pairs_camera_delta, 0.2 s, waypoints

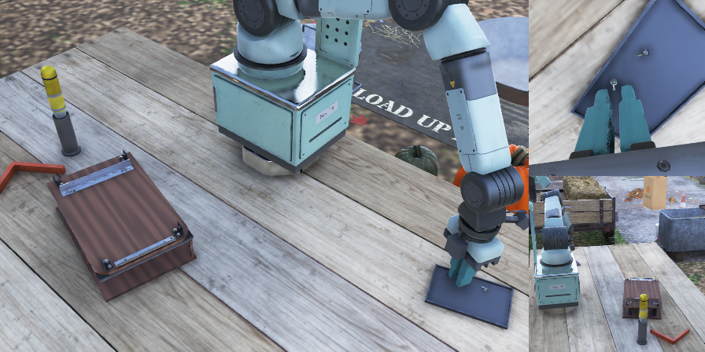R 372 188 1059, 0 75 66, 38 61 -70, 12. Camera 871, -1 -75 -66

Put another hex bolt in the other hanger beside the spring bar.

position x=+2 y=+7 z=+7 rotation rx=+0.0 ry=-0.4 rz=-0.4
